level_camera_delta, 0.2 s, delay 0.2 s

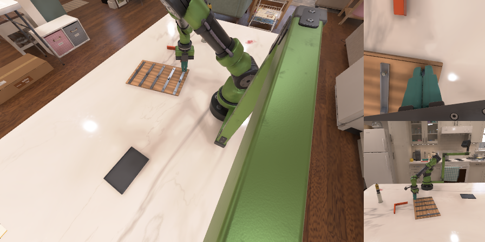R 14 505 648, 0 100 1, 100 0 4, 5. Camera 530, 0 87 50, 100 0 0

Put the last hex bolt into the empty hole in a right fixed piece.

R504501499500536500498
